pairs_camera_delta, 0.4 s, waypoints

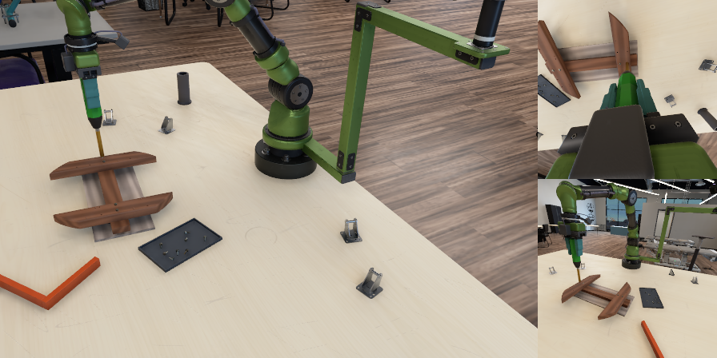R -418 -188 1149, -4 84 54, -47 -49 73, 33. Camera 674, 3 -84 -54

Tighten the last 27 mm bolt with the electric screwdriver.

position x=-1 y=+4 z=+3 rotation rx=+0.1 ry=-0.1 rz=+0.1 grip=-32
